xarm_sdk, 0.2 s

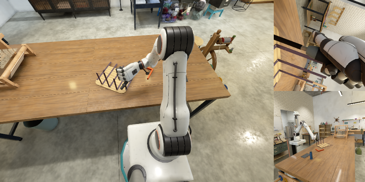R 566 247 162, 40 86 -32, -90 44 4, 0, tips 92 136 112, 31 51 92, 8 53 78, -17 55 73, -41 64 74. Base. Camera 11 149 789, 53 -6 -85, -12 -99 0
arm.set_servo_cartesian([566.4, 246.8, 161.6, 172.4, 71.0, -123.3])
arm.set_gripper_position(0)
arm.move_thumb(91.8, 136.0, 112.4)
arm.move_index(31.2, 51.1, 91.9)
arm.move_middle(7.7, 53.3, 77.9)
arm.move_ring(-16.8, 55.4, 72.6)
arm.move_little(-41.3, 63.8, 74.4)
base.move(0.0, 0.0, 0.0)

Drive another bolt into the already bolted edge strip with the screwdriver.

arm.set_servo_cartesian([566.2, 247.5, 157.8, 172.6, 70.8, -123.1])
arm.move_thumb(91.7, 136.4, 112.5)
arm.move_index(31.7, 51.6, 90.3)
arm.move_middle(7.1, 55.0, 77.5)
arm.move_ring(-16.9, 56.6, 71.4)
arm.move_little(-41.3, 64.0, 74.2)
base.move(-0.1, -0.1, 0.0)
